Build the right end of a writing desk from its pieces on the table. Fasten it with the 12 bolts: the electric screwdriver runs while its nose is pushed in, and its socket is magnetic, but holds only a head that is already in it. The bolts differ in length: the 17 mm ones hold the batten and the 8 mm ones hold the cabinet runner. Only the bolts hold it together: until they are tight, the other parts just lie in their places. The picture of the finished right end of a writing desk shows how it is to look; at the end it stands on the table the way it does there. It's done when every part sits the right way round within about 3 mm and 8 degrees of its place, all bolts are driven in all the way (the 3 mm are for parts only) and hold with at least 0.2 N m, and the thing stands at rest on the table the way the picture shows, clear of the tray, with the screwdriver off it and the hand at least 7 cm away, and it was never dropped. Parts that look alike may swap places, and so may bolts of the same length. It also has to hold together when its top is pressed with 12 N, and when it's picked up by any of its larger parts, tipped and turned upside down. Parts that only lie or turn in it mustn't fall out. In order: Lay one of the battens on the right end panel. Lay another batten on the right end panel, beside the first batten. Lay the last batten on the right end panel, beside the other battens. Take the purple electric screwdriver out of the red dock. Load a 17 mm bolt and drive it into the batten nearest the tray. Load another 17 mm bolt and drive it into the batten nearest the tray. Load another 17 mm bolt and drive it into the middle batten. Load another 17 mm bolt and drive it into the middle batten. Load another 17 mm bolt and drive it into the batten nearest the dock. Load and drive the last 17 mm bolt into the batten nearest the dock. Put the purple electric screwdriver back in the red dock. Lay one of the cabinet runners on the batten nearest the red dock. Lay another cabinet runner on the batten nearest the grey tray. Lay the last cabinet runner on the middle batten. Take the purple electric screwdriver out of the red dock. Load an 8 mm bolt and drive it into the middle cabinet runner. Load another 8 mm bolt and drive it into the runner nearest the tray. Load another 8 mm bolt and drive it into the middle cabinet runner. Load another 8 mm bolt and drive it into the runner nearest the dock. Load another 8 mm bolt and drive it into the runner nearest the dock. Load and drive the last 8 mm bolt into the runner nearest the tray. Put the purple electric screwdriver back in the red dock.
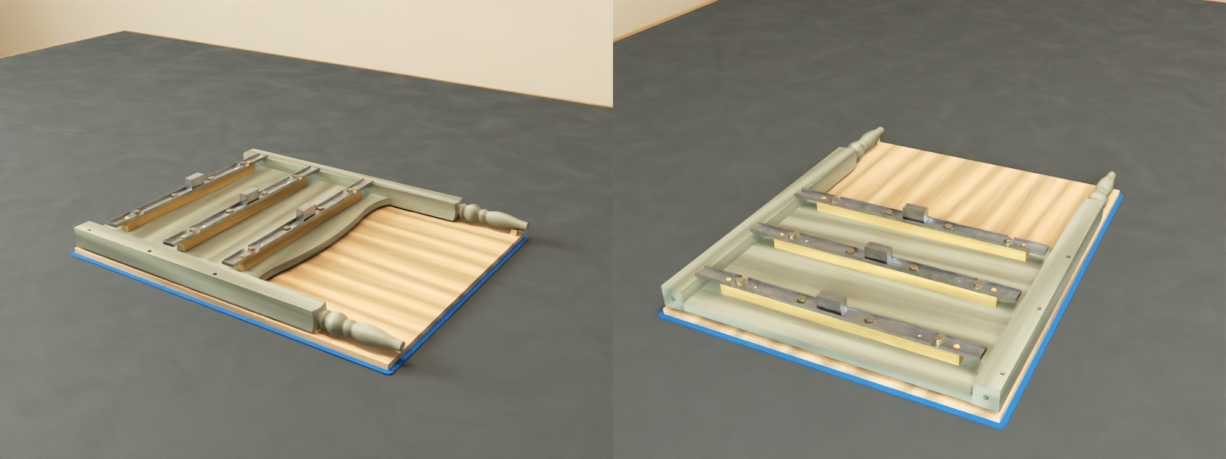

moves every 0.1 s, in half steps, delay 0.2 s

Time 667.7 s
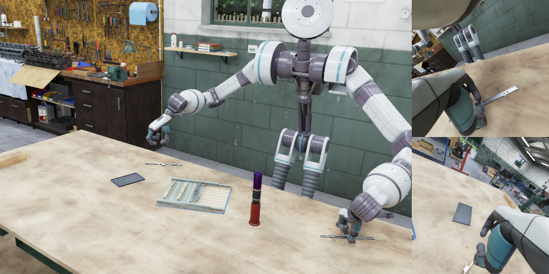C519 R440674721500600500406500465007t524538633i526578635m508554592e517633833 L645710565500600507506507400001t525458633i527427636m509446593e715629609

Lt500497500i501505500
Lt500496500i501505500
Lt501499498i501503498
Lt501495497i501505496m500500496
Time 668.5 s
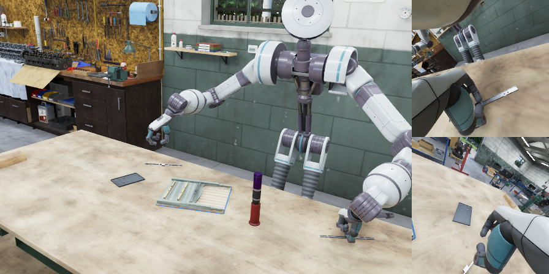C519 R440674721500600500406500465007t524538633i526578635m508554592e517633833 L645710565500600507506507400000t524456633i527430636m509445589e715629609

Lm500500496
Lm500500496
Lm500500496
Lm500500496
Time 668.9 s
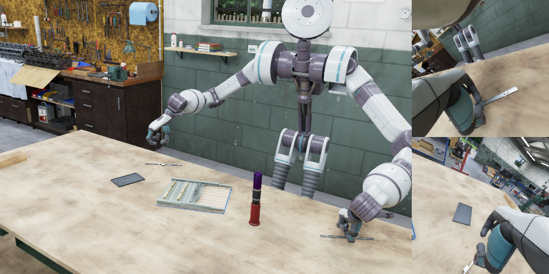C519 R440674721500600500406500465007t524538633i526578635m508554592e517633833 L645710565500600507506507400000t523456633i527430636m509445584e715629609

Lm500500496
Lm500499497
L500494500
L497482501
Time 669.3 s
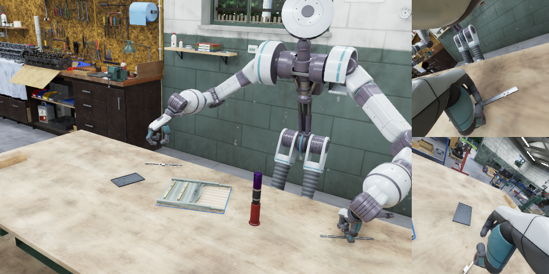C519 R440674721500600500406500465007t524538633i526578635m508554592e517633833 L645710565500600507506507400000t523456633i527430636m509445579e715629609

L491468509
L482458520501498503500t502491496
L473456536502494501500
L463462553500490500500
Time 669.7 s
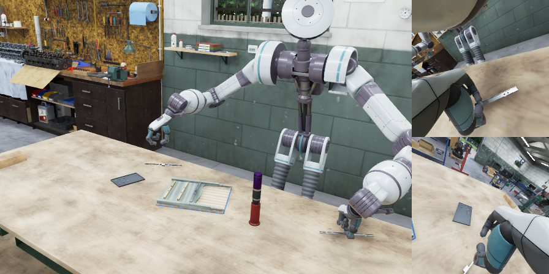C519 R440674721500600500406500465007t524538633i526578635m508554592e517633833 L644705566500600507506507400000t523456633i527430636m509444579e716628609

L455474570500486500500
L451488583502484501500
L448496591504482502500
L447498592504482502500e518514519
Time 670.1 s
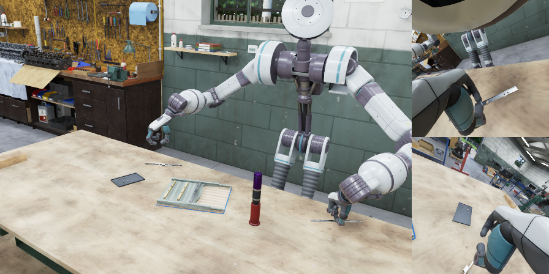C519 R440674721500600500406500465007t524538633i526578635m508554592e517633833 L635698578500600506514506401000t524456633i527430636m509444579e721628611

L446498594501482503500
L446498594501482503500
L445498593503482503500
L444500591504480502500
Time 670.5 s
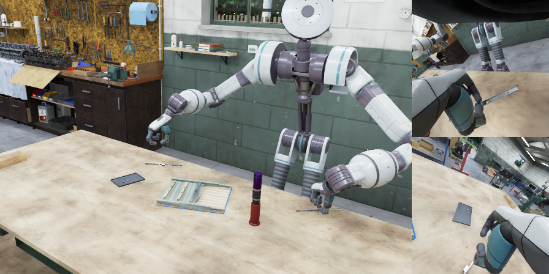C519 R440674721500600500406500465007t524538633i526578635m508554592e517633833 L622697600499600506528506404000t524456633i527430636m509444579e725632616

L439500587502480501500
L432498581501480503500
L426496576501480503500
L421498572501480503500
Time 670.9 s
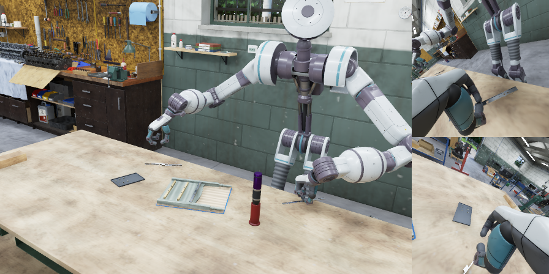C519 R440674721500600500406500465007t524538633i526578635m508554592e517633833 L609697618498600506542507409000t524456633i527430636m509444579e723638620

L419498569501478503500
L417498568501478503500
L418498566501478503500i502509496
L416496565501478503500
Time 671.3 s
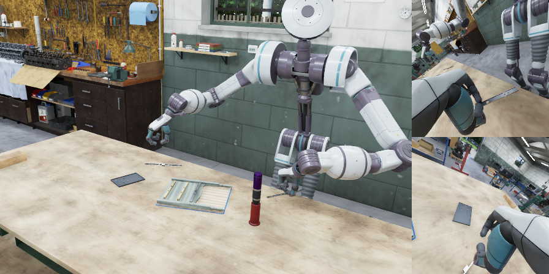C519 R440674721500600500406500465007t524538633i526578635m508554592e517633833 L595696631496600506554507416000t524455633i527432635m509444579e717644622

L413496562501478503500
L411496556501478503500t502491496
L407496546501478503500
L404498538499478502500
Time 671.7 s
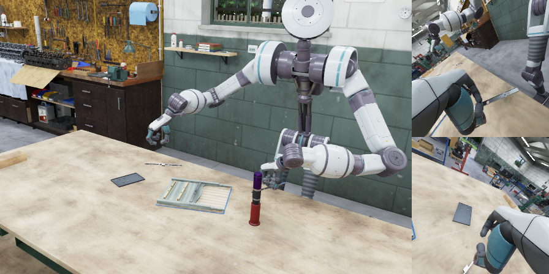C519 R440674721500600500406500465007t524538633i526578635m508554592e517633833 L574696646495600507568508427000t524455633i528432636m509444579e702655627

L400498532499478502500
L397498528499478502500
L394496525499480502500
L394496525498480504500
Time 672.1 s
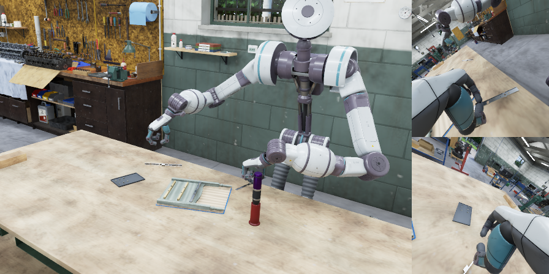C519 R440674721500600500406500465007t524538633i526578635m508554592e517633833 L553695652494600506578509439000t524455633i528432636m509444579e685662631

L395496523498478504500
L396500521499478502500
L395498514499478502500
L394498507499480502500
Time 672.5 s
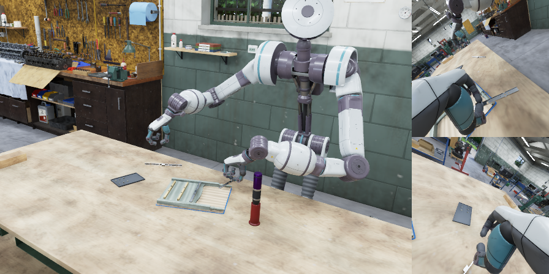C519 R440674721500600500406500465007t524538633i526578635m508554592e516633833 L531694657492600505587509451000t524455633i528432636m509444579e665666637

L393498498499480502500
L393498489498480504500
L395496485497482503500
L393496484497482501500
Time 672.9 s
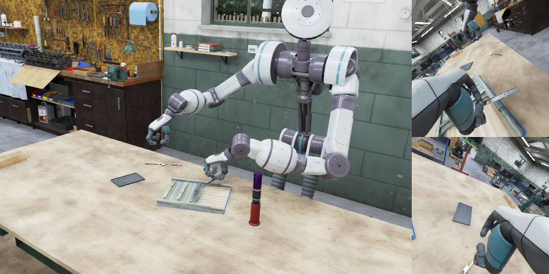C519 R440674721500600500406500465007t524538633i526578635m508554592e517633833 L509694657491600505593510464000t524455633i528432636m509444579e646666642

L391496484499480502500
L394500483499480502500
L396500483497482503500e417454493
L397498484497482503500e420432464
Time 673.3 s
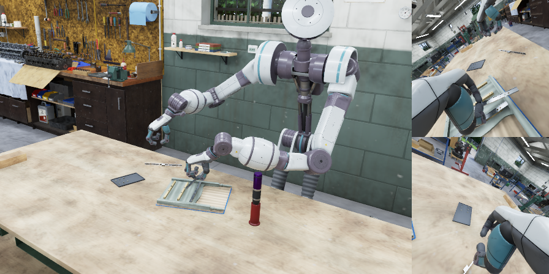C519 R440674721500600500406500465007t524538633i526578635m508554592e517633833 L486693653491600504597510477000t524455633i528432636m509444579e626662646

L409504483497484503500e429426459
L424516488499488502500e439434470
L446524493499492502500e455448478
L467528496499494502500e472464483
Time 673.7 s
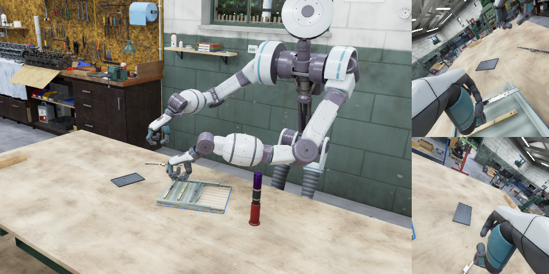C519 R440674721500600500406500465007t524538633i526578635m508554592e517633833 L469694651491600502599509487000t524455633i528432636m509444579e613650641

L484526497e487478485
L492520499e494484489
L496512498
hold
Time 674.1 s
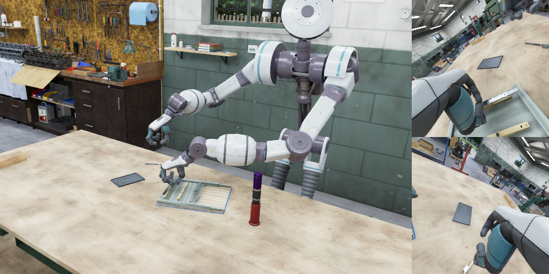C519 R440674721500600500406500465007t524538633i526578635m508554592e517633833 L462699650490600502599510491000t524455633i528432636m509444579e605641636

hold
L499500502499500502500
hold
hold
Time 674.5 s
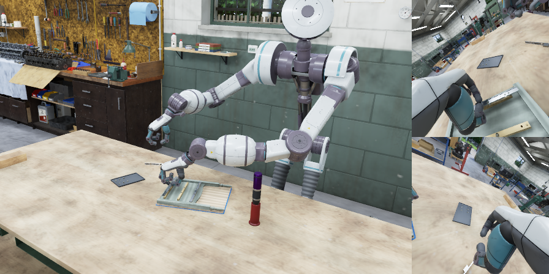C519 R440674721500600500406500465007t524538633i526578635m508554592e517633833 L462700650490599501599510491000t524455633i528432636m509444579e605641636

Lt502491496
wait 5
L501504498
L501510498500498500500i501508495
L500512500500496500500
L497508501
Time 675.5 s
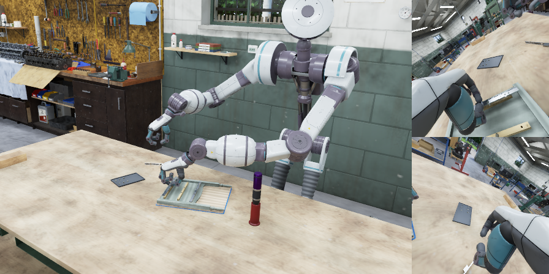C519 R440674721500600500406500465007t524538633i526578635m508554592e517633833 L462701650489599501599511491000t524455633i528432636m509444579e606641637

L498504499
L500504500
hold
hold
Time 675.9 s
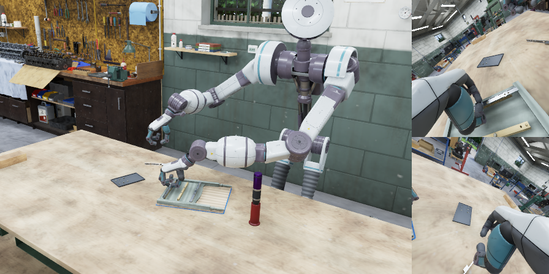C519 R440674721500600500406500465007t524538633i526578635m508554592e517633833 L461703650489599501599511492000t524455633i528432636m509444579e606642638

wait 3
Lt503491496
L501502498
L499506497
L500508500
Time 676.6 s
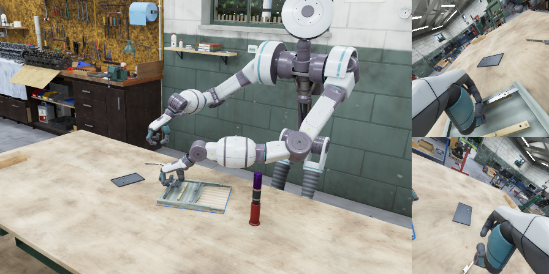C519 R440674721500600500406500465007t524538633i526578635m508554592e517633833 L461703650489599501599511492000t524455633i528432636m509444579e606642638

L503510499
hold
L503508497
Lt502492497
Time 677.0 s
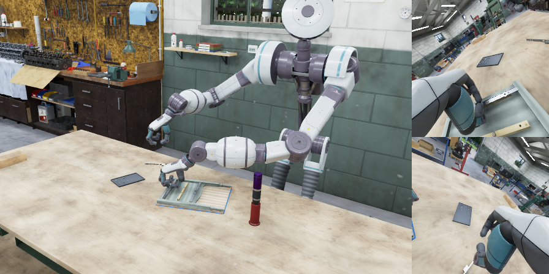C519 R440674721500600500406500465007t524538633i526578635m508554592e517633833 L461704650489599501599511492000t525455633i528432635m509444579e606642638

L501508498
L499508497
L496508498
hold
L496508500
hold
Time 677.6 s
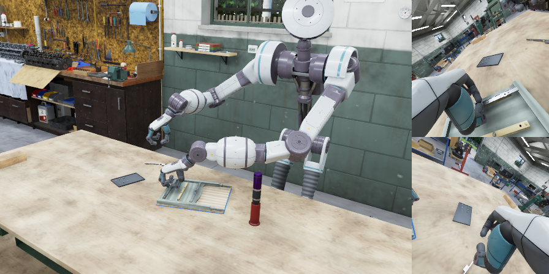C519 R440674721500600500406500465007t524538633i526578635m508554592e517633833 L461704650489599501599511492000t525455633i528432635m509444579e605642638

L500508500
L501508498
L503508499
hold
L501508498
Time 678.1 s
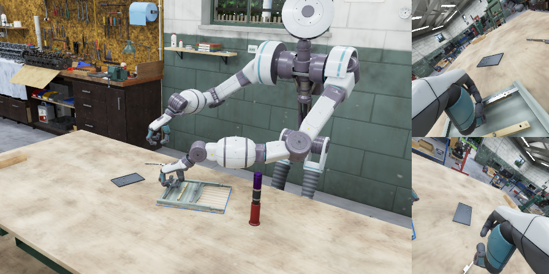C519 R440674721500600500406500465007t524538633i526578635m508554592e517633833 L461704650489599501599511492000t525455633i528432635m509444579e605642638

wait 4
Le503556576
hold
hold
hold
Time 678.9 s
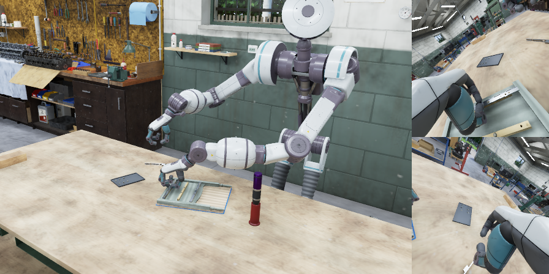C519 R440674721500600500406500465007t524538633i526578635m508554592e517633833 L461704650489599502599511492000t525455633i528432635m509444579e606649647

hold
L500506500t502495498i501506497
L500504500t500499499i500501499e500496491
L500502500t500501500i500499500
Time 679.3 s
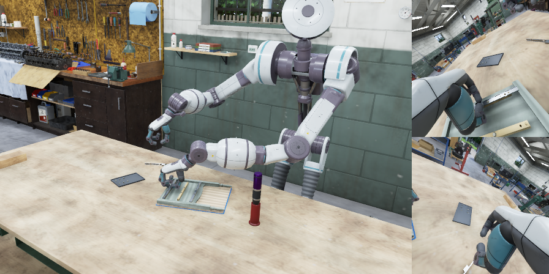C519 R440674721500600500406500465007t524538633i526578635m508554592e517633833 L461704650489599501599511492000t525455633i528432635m509444579e606649647

L501500498
Lt500501500i500499500
Lt500501500i500499500
Lt500504500i499496500
